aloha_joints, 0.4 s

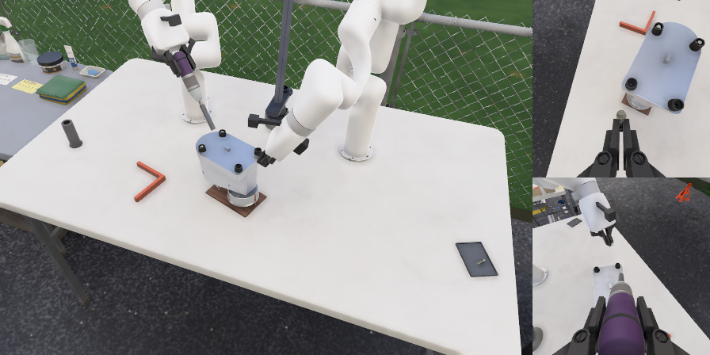R joints 29 -49 -11 140 29 51 -53, 388 -150 441, 39 67 -64, 87 -50 0, 37. L joints 12 -10 0 127 38 56 -89, 490 131 271, 8 -54 -84, -99 -15 0, 4. Camera 1255 409 1010, -66 -24 -71, -34 94 0
[0.214, -0.166, 0.008, 2.213, 0.660, 0.978, -1.547, 0.04, 0.503, -0.849, -0.191, 2.451, 0.514, 0.890, -0.917, 0.41]

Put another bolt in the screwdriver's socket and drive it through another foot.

[0.309, -0.104, 0.086, 2.160, 0.773, 0.948, -1.587, 0.00, 0.504, -0.851, -0.193, 2.451, 0.516, 0.889, -0.919, 0.00]
